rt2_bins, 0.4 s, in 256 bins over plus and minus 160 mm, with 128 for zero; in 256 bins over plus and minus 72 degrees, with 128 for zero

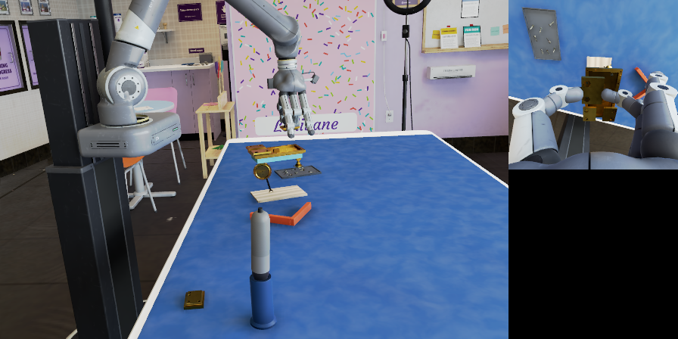R 499 217 211, 1 -2 -100, 50 -86 2, 29, tips 0 -29 158, 30 103 173, 0 24 160, -30 94 176. Base. Camera 780 -1210 504, -26 92 -28, 96 26 -6

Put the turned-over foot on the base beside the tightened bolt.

0 128 130 95 128 128 128 231 128 128 128 128 128 128 128 128 128 128 128 128 128 128 128
